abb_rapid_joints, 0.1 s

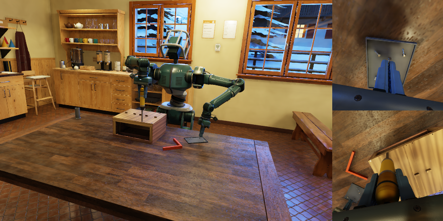R joints 111 8 -106 55 -66 92 57, 568 -56 1085, 0 0 -100, -21 -98 0, 31. L joints 82 74 -114 116 -104 53 161, 359 312 801, 8 -16 -98, 90 44 0, 2. Torso joints 398. Base. Camera 1799 502 1369, -92 -29 -27, -32 95 5
T_ROB_R: MoveAbsJ [110.8,7.9,-106.3,55.0,-65.7,91.5,56.5], vmax, fine, tool0;
T_ROB_R: g_MoveTo 30.8;
T_ROB_L: MoveAbsJ [81.8,74.4,-114.5,116.1,-104.0,52.9,160.5], vmax, fine, tool0;
T_ROB_L: g_MoveTo 1.7;
Set_torso [398.1];
Set_base [0.0,0.0,0.0];

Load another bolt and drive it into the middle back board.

T_ROB_R: MoveAbsJ [110.5,8.3,-106.4,55.8,-65.9,90.9,56.8], vmax, fine, tool0;
T_ROB_R: g_MoveTo 0.3;
T_ROB_L: MoveAbsJ [81.7,74.3,-114.5,116.0,-104.0,52.9,160.5], vmax, fine, tool0;
T_ROB_L: g_MoveTo 0.4;
Set_base [-0.1,-0.2,0.0];
